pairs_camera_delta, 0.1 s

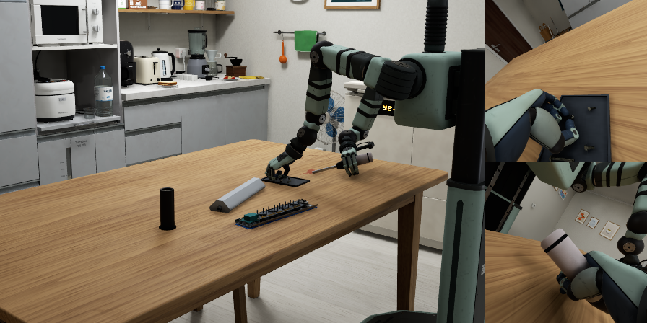R 412 41 2254, 16 92 -37, -36 -29 -89, 0, tips 12 41 100, 18 42 103, 4 30 97, -10 36 99. L 123 67 2215, -1 87 49, 98 -8 16, 2, tips 14 -29 90, 15 -50 92, 6 -36 62, -9 -34 55. Base. Camera 1326, 1 -97 -23

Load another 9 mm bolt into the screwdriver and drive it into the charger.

R: position x=+0 y=-1 z=+0 rotation rx=+0.1 ry=+0.1 rz=-0.2 thumb thumb_x=+9 thumb_y=+23 thumb_z=-13 index index_x=-2 index_y=-22 index_z=-16 middle middle_x=+0 middle_y=-2 middle_z=-1 ring ring_x=+1 ring_y=-1 ring_z=+0 | L: position x=-1 y=+4 z=+2 rotation rx=+0.0 ry=+0.0 rz=+0.0 grip=+1 thumb thumb_x=+0 thumb_y=+0 thumb_z=+0 index index_x=+0 index_y=+0 index_z=+0 middle middle_x=+0 middle_y=+0 middle_z=-1 ring ring_x=+0 ring_y=+0 ring_z=+0 | base forward=+0 left=+0 turn_left=+0.0
